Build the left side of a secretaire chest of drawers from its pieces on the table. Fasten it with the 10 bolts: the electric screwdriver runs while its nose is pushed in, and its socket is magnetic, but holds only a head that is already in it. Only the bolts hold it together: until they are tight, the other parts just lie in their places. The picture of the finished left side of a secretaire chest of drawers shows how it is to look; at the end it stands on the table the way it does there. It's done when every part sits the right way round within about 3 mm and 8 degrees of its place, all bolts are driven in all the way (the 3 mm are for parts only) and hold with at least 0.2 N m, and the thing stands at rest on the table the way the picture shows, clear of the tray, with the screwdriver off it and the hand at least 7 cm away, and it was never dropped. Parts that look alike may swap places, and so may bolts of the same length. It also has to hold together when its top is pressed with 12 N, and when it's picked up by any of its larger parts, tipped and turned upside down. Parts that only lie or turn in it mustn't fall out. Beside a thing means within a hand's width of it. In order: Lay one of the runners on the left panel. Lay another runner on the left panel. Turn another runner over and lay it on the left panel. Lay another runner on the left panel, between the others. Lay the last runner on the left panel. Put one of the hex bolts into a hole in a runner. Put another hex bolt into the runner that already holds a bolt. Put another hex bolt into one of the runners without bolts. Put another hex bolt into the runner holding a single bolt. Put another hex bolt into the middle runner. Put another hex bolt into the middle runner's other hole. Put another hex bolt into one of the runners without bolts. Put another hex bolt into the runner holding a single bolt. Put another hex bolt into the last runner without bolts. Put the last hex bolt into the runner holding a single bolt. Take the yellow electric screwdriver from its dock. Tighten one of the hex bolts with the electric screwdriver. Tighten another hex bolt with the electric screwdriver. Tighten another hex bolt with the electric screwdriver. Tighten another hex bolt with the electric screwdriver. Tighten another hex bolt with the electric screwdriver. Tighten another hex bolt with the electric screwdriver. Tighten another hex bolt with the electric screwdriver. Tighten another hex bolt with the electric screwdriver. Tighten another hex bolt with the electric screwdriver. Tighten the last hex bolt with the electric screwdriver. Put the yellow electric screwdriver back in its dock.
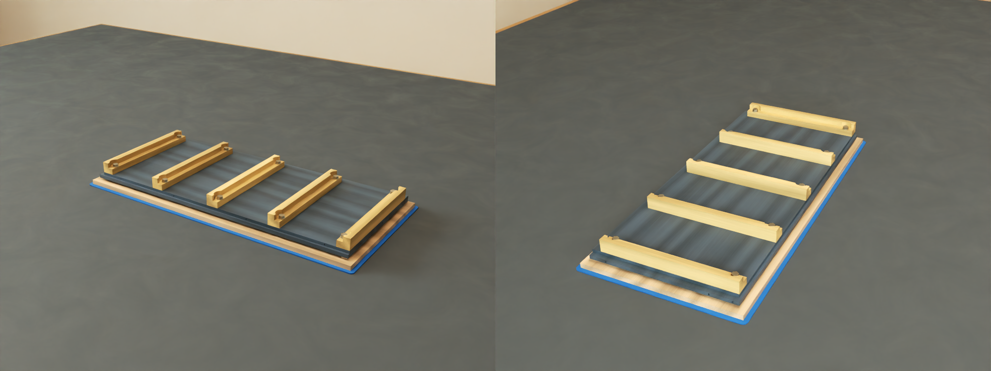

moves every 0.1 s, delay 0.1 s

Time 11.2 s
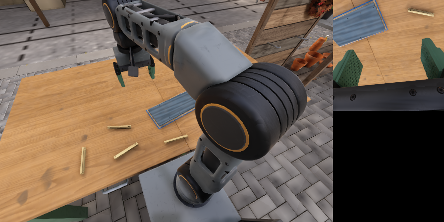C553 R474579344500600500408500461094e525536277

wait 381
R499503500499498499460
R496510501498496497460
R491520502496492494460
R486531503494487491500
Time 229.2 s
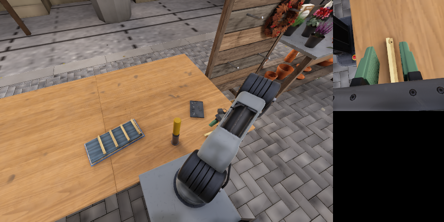C553 R568679353428564472463500593035e572579329

R500511500
R500516500500500499496
R501518500
R500517499
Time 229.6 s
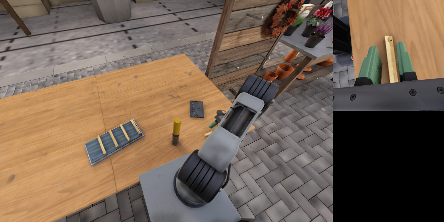C553 R568684353429564472463500593026e573582330

R500513499
R500509500
R500505501
R500502500
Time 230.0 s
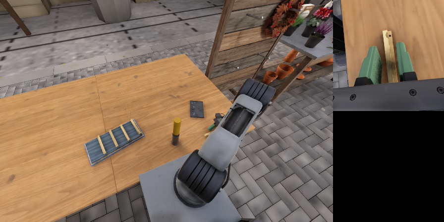C553 R568689352429564472463500593026e574586331

R500500500500500500495
hold
hold
R500500500500500500495
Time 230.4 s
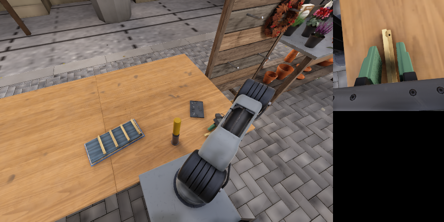C553 R568690353429565472463500593024e574586331

R500500500500500500495
R500500500500500500495
R500500500500500500495
R500500500500500500496
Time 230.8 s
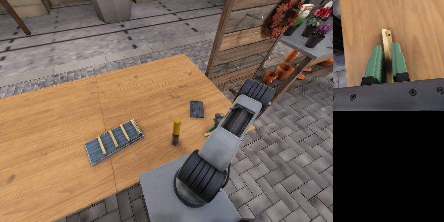C553 R568690353429565472463500593014e574586331

hold
R500500500500500500496
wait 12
R500497500
R500491500
R497486502500497499500
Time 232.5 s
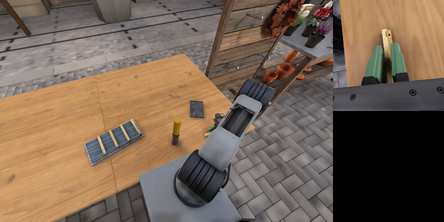C553 R568689353429564472463500593013e574586331

R493482506501492498500
R487484512501485497500
R481488517502478495500
R476492521503473494500
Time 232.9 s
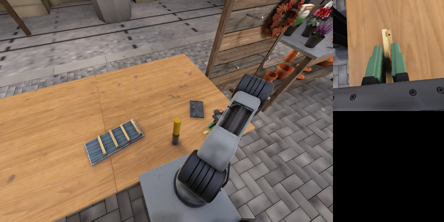C553 R565683355434567465453500588013e569581333

R475495522503471494500
R473496522503471495500
R471496522504471495500
R470496520504470495500
